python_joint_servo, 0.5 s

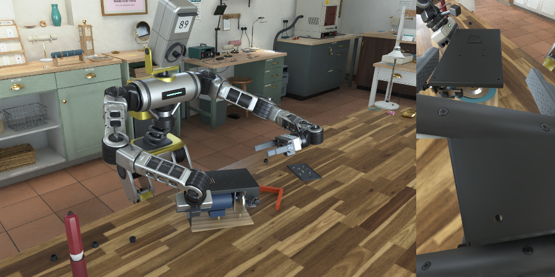R joints 74 33 -88 61 -73 97 -123, 457 -202 825, -48 24 -84, 48 88 -2, 1. L joints 70 26 -65 42 -35 101 -110, 510 100 990, -42 -89 -18, -85 45 -25, 110. Torso joints 382. Base. Camera 1279 -859 1531, -69 62 -38, 67 75 0
right.servo_j([1.290, 0.582, -1.530, 1.071, -1.266, 1.691, -2.154])
right.gripper.move(0.001)
left.servo_j([1.222, 0.446, -1.130, 0.740, -0.614, 1.763, -1.918])
left.gripper.move(0.110)
torso.move(0.382)
base.move(0.000, 0.000, 0.000)

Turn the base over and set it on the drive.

right.servo_j([1.276, 0.605, -1.521, 1.082, -1.258, 1.681, -2.178])
right.gripper.move(0.000)
left.servo_j([1.221, 0.447, -1.129, 0.743, -0.614, 1.762, -1.917])
